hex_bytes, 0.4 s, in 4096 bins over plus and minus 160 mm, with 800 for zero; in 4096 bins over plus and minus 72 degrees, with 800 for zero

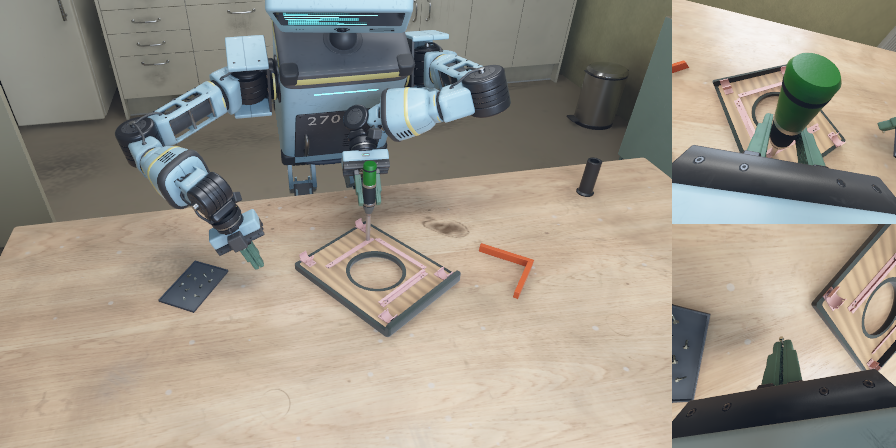R -190 808 928, 37 93 3, 91 -37 20, 2. L 71 723 1053, 8 57 -82, -100 0 -10, 31. Base. Camera 876, -1 60 80, 100 1 0

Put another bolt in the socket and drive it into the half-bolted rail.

81FAEB92273282EB5EFF68417FD7C7800800800FFF800800800
